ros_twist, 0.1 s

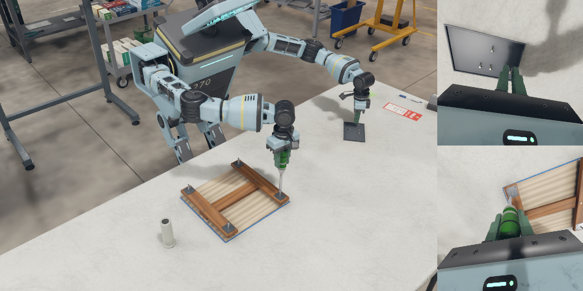R 630 -78 186, 1 0 -100, -12 -99 0, 31. L 513 547 34, 0 0 -100, -61 80 0, 8. Base. Camera 1406 -919 1122, -65 47 -60, 61 79 -4

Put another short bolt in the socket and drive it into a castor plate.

right_twist: {linear: {x: 0.000, y: 0.000, z: 0.000}, angular: {x: 0.00, y: 0.00, z: 0.00}}
right_gripper: {position: 0.000}
left_twist: {linear: {x: 0.000, y: 0.000, z: 0.000}, angular: {x: 0.00, y: 0.00, z: 0.00}}
left_gripper: {position: 0.009}
cmd_vel: {linear: {x: 0.000, y: 0.000}, angular: {z: 0.00}}
